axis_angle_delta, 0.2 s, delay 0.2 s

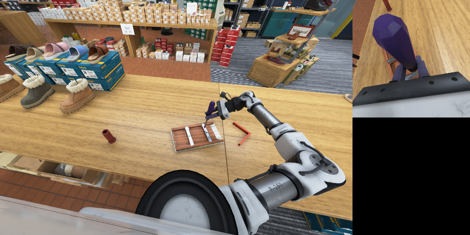R 736 -101 158, -4 77 -64, 100 6 0, 27. Base. Head 9 50. Camera 246 12 693, 64 10 -77, 16 -99 0

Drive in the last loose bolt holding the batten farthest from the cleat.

position: 0.0 0.0 -0.4; rotation: -0.56 0.82 -0.07 0.1; gripper: 0.0
base: 0.0 0.0 0.0
